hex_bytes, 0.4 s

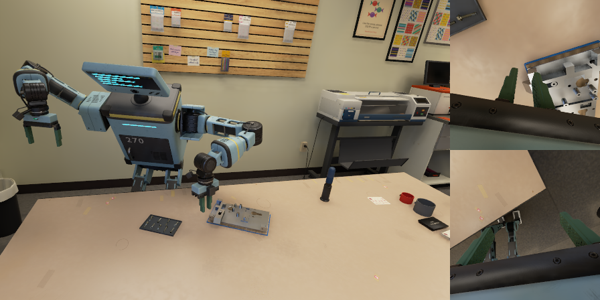R -722 439 1024, 0 100 0, -100 0 7, 110. L -34 658 942, 6 100 -4, 72 -2 70, 25. Base. Camera 731, 3 38 92, 100 -7 0

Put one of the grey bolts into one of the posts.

8008008008008008000008977257CC892724D85C5D800800800
